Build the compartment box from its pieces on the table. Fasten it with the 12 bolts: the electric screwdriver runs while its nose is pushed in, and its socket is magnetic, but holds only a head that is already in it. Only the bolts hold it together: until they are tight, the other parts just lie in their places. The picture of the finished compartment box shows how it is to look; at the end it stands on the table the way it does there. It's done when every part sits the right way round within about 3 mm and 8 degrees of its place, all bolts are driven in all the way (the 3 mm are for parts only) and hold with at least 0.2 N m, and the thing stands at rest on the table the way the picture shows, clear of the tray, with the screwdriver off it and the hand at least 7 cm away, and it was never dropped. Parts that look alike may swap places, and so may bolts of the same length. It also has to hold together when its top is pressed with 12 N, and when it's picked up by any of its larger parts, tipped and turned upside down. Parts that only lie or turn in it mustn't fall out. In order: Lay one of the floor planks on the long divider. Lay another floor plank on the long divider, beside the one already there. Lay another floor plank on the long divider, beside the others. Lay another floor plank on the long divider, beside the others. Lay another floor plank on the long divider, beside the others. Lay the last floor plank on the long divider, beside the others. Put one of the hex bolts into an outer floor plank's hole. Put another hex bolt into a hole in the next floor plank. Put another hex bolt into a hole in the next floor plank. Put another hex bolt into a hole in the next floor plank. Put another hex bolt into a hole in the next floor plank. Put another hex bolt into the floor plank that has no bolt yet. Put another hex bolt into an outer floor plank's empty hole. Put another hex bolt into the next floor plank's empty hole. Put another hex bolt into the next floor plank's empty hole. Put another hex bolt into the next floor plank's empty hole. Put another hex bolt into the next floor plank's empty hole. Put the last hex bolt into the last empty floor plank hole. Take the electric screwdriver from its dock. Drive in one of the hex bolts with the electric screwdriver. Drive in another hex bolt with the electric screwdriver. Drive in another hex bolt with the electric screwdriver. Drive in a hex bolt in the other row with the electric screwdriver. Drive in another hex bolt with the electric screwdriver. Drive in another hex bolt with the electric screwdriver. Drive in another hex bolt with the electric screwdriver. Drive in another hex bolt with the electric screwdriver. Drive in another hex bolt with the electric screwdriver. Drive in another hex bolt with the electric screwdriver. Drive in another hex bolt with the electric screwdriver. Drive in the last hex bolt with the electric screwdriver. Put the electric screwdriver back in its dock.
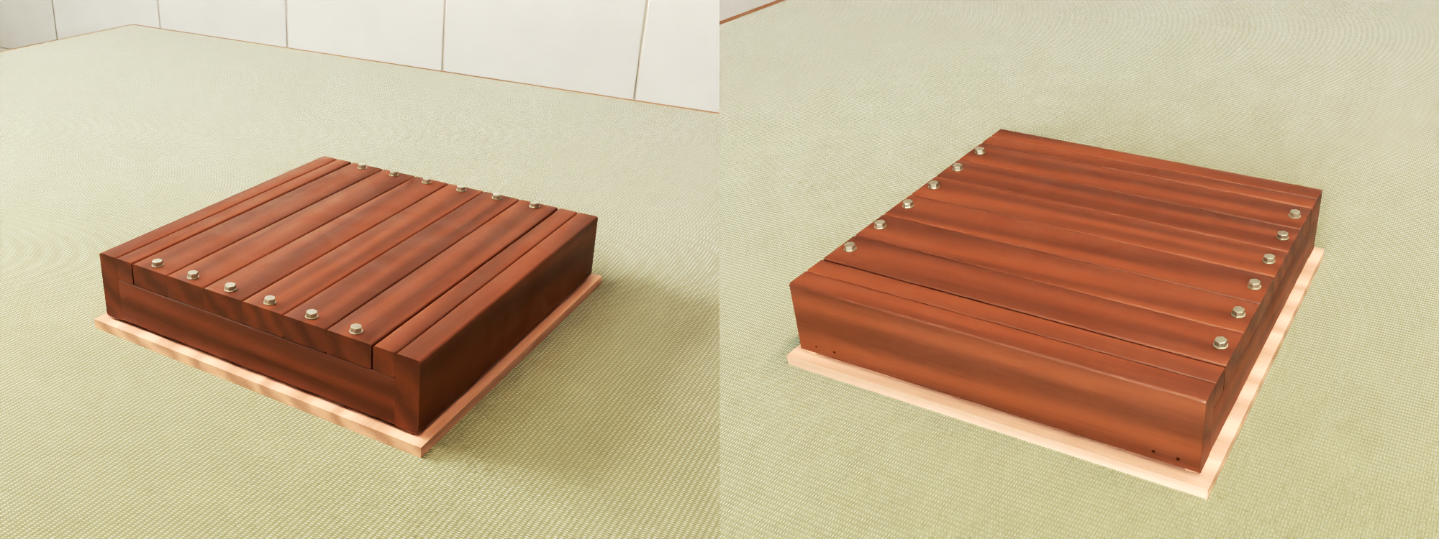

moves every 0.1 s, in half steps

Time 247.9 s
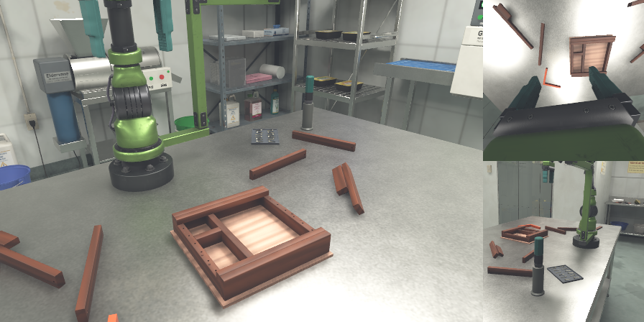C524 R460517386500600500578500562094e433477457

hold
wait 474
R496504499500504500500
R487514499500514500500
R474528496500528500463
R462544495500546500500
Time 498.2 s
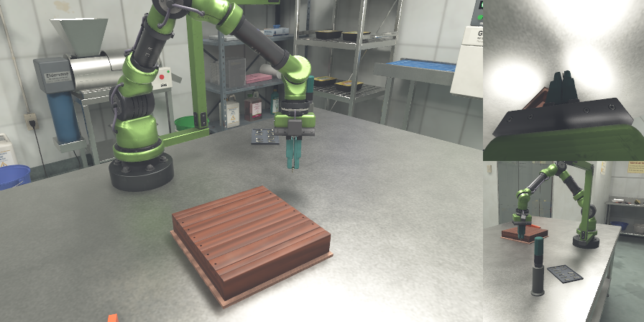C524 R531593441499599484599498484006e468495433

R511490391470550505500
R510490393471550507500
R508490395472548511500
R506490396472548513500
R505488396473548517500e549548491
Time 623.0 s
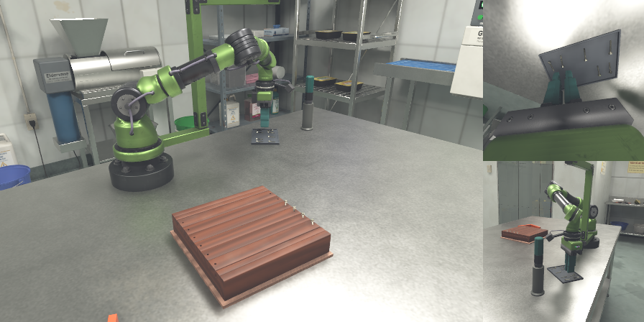C524 R520602550500600500485500401011e501525477

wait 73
R506504499
R512508497
R518512496500502500500
R522516497
R522520497
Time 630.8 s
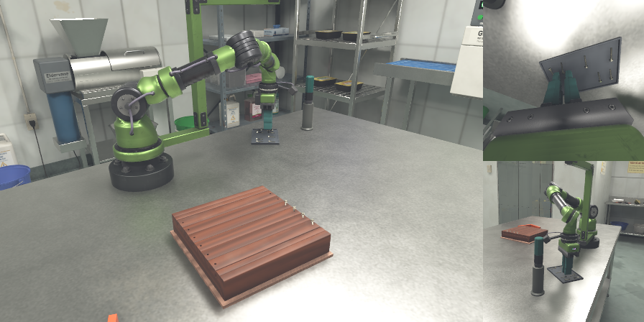C524 R523604550500600500484500401011e502527478

R519520495
R512516497
R506512499
R502508500
R500506500
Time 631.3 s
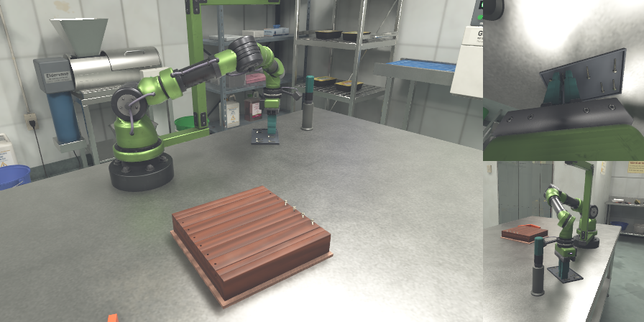C524 R526608549500600500484500401011e502529478

hold
R498500500500500500489
hold
hold
hold
hold
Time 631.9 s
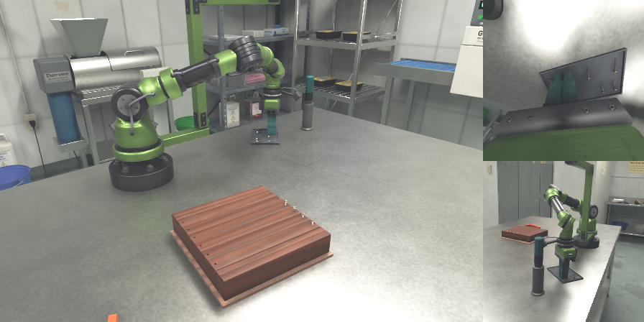C524 R526608549500600500484500401006e502529478

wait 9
R500498500
R500492500
R499484496500506500500e500496492
R500478484500514500500
R501478467500526500500
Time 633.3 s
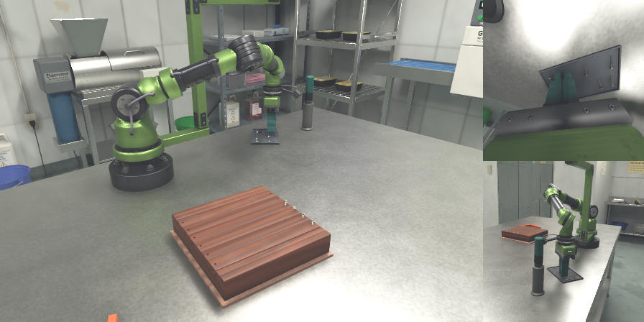C524 R526605548500600500479500402006e502528476

R500476447500544500500
R497480427498560500500
R498486412498570500500e490474420
R496492404500576500500
R493492401500580502500
